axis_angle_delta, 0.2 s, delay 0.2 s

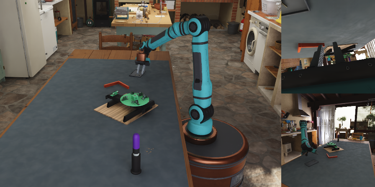R 513 -238 69, 14 74 -66, -98 18 -1, 26. Base. Camera 379 1782 846, 6 -90 -43, -100 -7 1

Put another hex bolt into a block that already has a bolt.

position: 1.2 -9.2 -2.4; rotation: 0.34 -0.03 0.94 9.3
